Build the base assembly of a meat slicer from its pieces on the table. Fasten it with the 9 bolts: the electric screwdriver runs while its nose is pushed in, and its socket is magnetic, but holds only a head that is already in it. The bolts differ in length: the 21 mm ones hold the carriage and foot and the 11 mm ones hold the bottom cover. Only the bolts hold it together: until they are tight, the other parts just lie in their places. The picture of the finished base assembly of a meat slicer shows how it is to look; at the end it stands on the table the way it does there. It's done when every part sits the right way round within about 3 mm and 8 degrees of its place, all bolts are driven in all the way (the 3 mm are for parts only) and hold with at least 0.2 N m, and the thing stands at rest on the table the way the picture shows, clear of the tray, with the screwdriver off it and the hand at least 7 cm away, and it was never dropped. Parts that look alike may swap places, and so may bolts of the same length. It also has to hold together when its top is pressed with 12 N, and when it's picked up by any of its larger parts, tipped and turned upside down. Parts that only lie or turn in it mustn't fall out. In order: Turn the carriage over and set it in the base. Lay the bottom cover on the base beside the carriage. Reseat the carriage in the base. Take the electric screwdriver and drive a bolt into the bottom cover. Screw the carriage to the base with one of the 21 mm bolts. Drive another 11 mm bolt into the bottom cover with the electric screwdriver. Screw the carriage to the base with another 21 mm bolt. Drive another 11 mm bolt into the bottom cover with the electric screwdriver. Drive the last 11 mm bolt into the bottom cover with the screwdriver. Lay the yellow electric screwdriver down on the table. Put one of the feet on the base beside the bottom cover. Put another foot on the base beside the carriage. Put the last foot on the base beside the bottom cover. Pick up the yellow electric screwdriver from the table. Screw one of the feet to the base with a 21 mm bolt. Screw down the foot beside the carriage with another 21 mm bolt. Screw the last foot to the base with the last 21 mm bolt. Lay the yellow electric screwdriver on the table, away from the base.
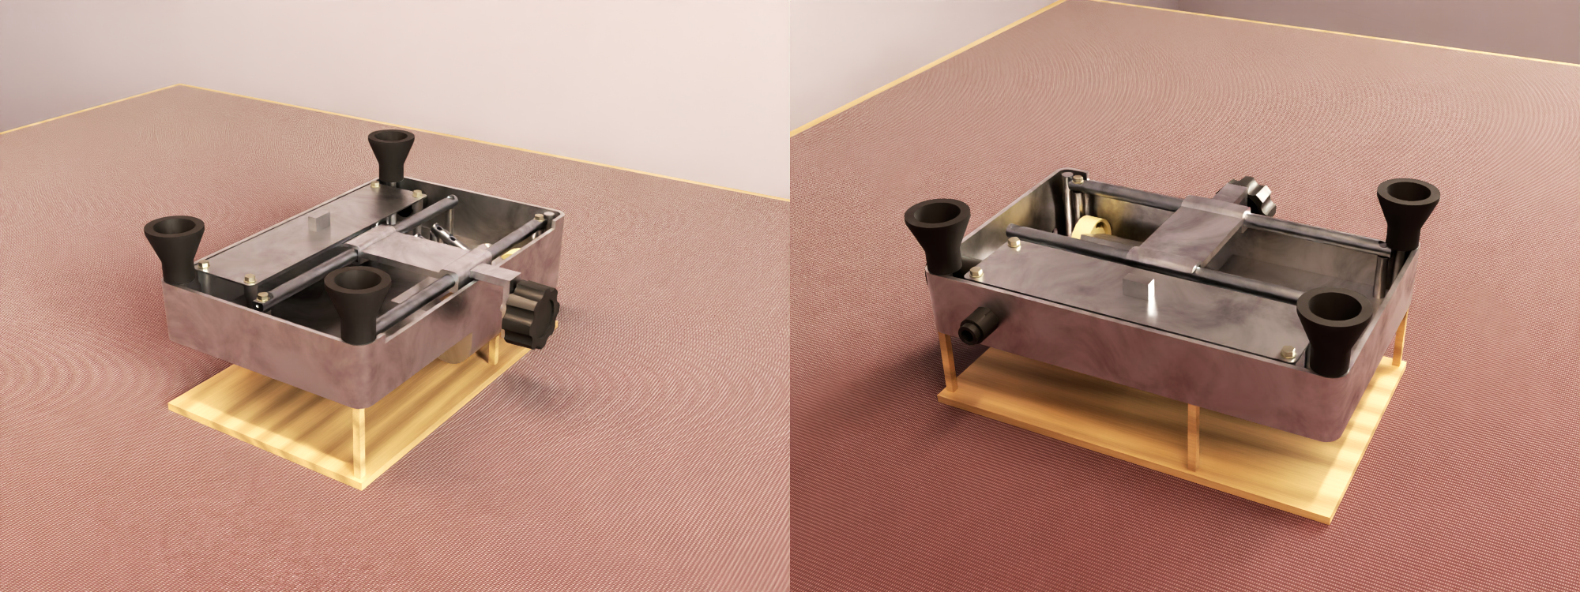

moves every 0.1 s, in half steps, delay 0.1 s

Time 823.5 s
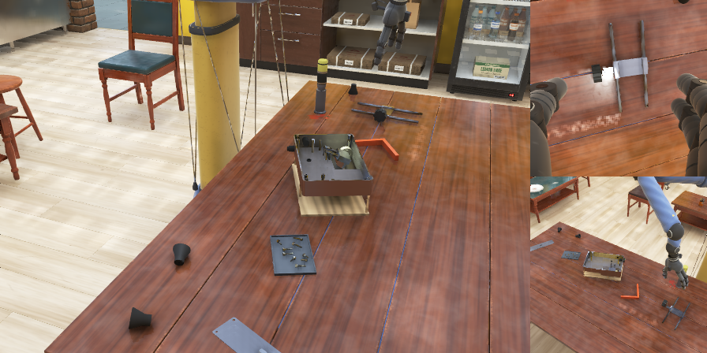C529 R607622700496596527558480579118t500431683i515572683m485572683e527490628

R496532488524526508500t500506498i500495499m500495499
R496532486524528508500t500504498
R498530486526528510500t500507498i500493499m500493499e466544484
R498532486526528510500t500506497i500494498m500494498
R498534488524528510500t500509497i500492498m500492498
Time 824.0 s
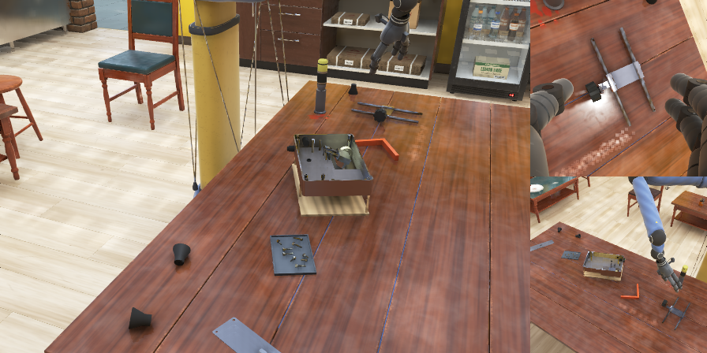C529 R607631697497587549577471556102t500440681i515564682m485564682e517502623

R496536488522528510500t500507498i500493498m500493498
R496534486522528510500t500511498i500489498m500489498
R494536486522528510500t500509498i500490498m500490498
R494536484522530510500t500513497i500487498m500487498
R494534486522530510500t500516496i500483497m500483497
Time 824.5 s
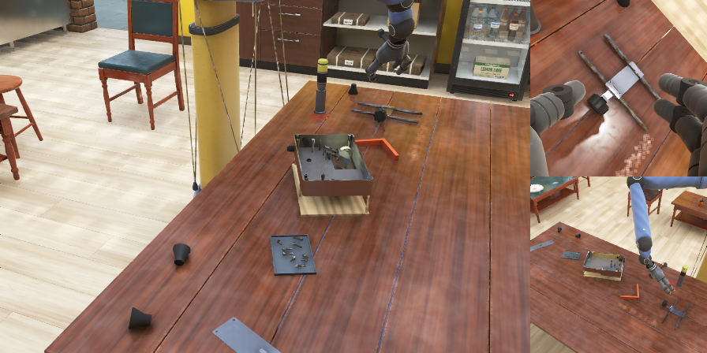C529 R606641693504575566592471528074t500454677i515550679m485550679e509515620

R490538484522530510500t500516497i500483498m500483498
R490540484522530512500t500495501i500500501m500500501
R490544484520530512500i500506501m500506501
R492544488520530510500e470548500
R492546488520530512500
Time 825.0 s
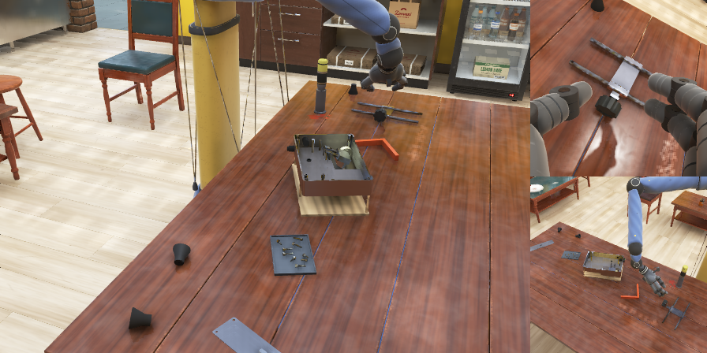C529 R605652688516562577598480496061t500458676i515541678m485541678e499528619

R492546488518530512500
R490550486518530510500
R490548486516530510500
R490544490514526510500
R494536494510522508500
